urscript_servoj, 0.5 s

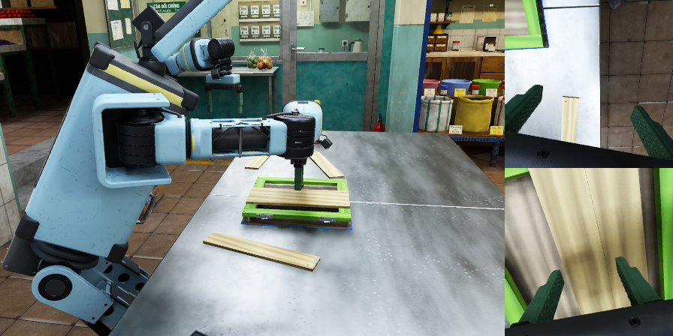R joints 116 9 -93 76 -92 90 97, 542 -17 78, -5 -7 -100, -50 -86 8, 66. L joints 140 66 -86 123 109 -104 105, 398 299 267, 0 -1 -100, -71 71 -1, 110. Torso joints 364. Base. Camera 17 -1109 563, 30 89 -34, 94 -33 -3
servoj([2.0293, 0.1524, -1.6244, 1.3196, -1.6036, 1.5779, 1.6900]) # right
rq_move(103) # right
servoj([2.4399, 1.1459, -1.4970, 2.1492, 1.9082, -1.8087, 1.8311]) # left
rq_move(0) # left
set_torso([0.364])
set_base([0.000, 0.000, 0.0000])

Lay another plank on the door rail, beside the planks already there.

servoj([2.1122, 0.4059, -1.5615, 1.6568, -1.5392, 1.6522, 1.9607]) # right
